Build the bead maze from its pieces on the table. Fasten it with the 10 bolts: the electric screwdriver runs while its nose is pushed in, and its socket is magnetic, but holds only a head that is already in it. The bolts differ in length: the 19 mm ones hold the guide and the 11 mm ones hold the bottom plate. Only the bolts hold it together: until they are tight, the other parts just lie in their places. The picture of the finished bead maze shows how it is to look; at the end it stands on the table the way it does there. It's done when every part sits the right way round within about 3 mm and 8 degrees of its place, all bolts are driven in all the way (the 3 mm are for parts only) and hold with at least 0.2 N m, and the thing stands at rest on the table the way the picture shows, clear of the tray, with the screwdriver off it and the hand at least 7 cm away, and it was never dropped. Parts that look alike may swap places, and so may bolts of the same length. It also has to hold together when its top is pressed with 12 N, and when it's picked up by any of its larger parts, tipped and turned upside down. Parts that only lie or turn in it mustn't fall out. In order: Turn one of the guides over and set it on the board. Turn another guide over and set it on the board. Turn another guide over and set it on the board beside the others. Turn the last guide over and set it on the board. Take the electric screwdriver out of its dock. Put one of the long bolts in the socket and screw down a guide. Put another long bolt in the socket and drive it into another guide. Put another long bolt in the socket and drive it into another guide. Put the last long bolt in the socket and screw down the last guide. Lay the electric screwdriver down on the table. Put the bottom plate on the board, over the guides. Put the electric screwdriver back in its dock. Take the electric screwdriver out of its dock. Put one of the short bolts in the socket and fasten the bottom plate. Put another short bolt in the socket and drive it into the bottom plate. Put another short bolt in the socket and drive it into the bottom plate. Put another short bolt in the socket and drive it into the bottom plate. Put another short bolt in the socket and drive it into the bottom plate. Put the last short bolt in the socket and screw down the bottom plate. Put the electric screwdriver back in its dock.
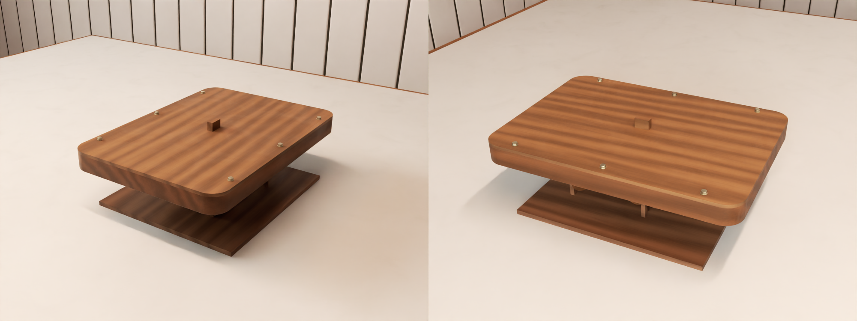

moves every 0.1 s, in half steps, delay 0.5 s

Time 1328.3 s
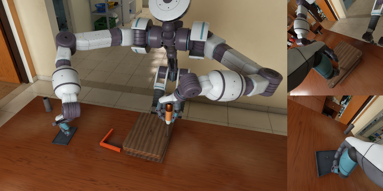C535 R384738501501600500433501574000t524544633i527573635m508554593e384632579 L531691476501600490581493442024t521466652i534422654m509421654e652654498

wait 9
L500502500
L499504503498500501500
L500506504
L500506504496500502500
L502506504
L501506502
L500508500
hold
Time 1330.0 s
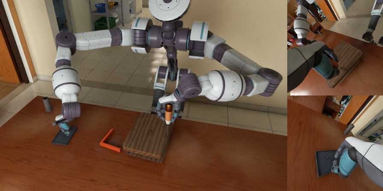C535 R384738501501600499433501574000t524544633i527573635m508554593e384632579 L530691476501599490581493442024t521466652i533422654m509421654e652654498

hold
L498506501500502500500
L498508501
hold
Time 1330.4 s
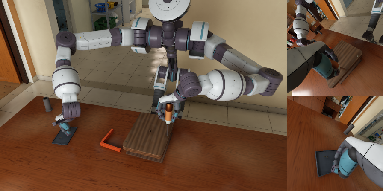C535 R384738501501600499433501574000t524544633i527573635m508554593e384632579 L531692477501599488581492442024t521466652i533422654m509421654e653654498

hold
L500508500
hold
hold
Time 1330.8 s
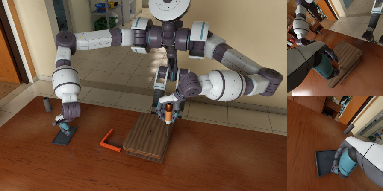C535 R384738501501600499433501574000t524544633i527573635m508554593e384632579 L531692476501599488581492441024t521466652i533422654m509421654e653654498

hold
L500508500
hold
hold
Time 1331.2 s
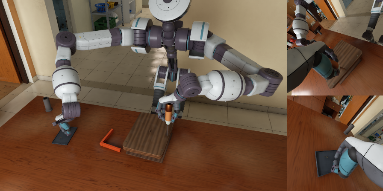C535 R384738501501600499433501574000t524544633i527573635m508554593e384632579 L531692477501599488580492441024t521466652i533422654m509421654e653654498

L500508500
hold
hold
L499508498
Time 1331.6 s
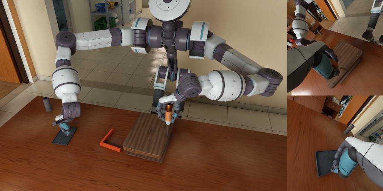C535 R384738501501600499433501574000t524544633i527573635m508554593e384632579 L531693477501599488581492441024t521466652i533422654m509421654e653654498

hold
L498508501502502499500
L498508501
hold
